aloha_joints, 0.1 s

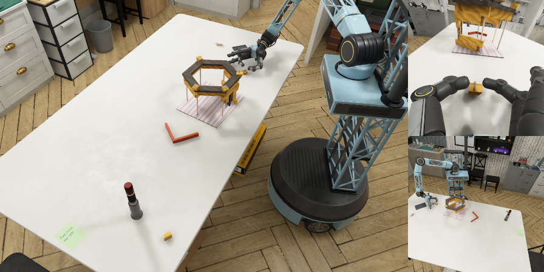R joints 71 68 18 99 46 70 -72, 543 -296 44, 47 84 -28, 88 -47 8, 25, tips 0 -25 159, 30 117 163, 0 23 160, -30 117 164. Torso joints 504. Base. Camera 581 1306 1154, 9 -67 -73, -99 -13 0
[1.235, 1.180, 0.323, 1.733, 0.808, 1.216, -1.256, 0.17, 0.000, -0.025, 0.159, 0.030, 0.117, 0.163, 0.000, 0.023, 0.160, -0.030, 0.117, 0.164, 0.504, 0.000, 0.000, 0.000]

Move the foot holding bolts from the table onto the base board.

[1.117, 1.118, 0.258, 1.685, 0.687, 1.219, -1.208, 0.23, 0.000, -0.031, 0.159, 0.030, 0.124, 0.157, 0.000, 0.029, 0.160, -0.030, 0.123, 0.158, 0.504, 0.000, 0.000, 0.000]
